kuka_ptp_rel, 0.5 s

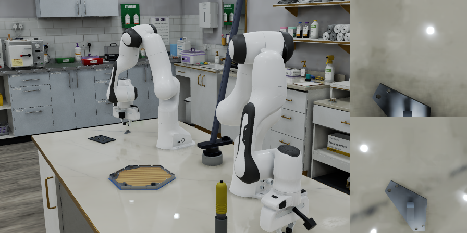R joints -40 17 -29 152 31 16 -125, 160 -755 58, 0 0 -100, -45 89 0, 30. L joints -61 20 -5 154 20 6 13, 185 727 20, 0 0 -100, 99 15 0, 30. Camera 1062 1658 707, -45 -86 -23, -89 46 -2

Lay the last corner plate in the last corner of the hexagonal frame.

L: PTP_REL {A1 -0.24, A2 0.28, A3 0.32, A4 -0.05, A5 0.20, A6 -0.24, A7 -0.13}
L: GRIP(0.5)
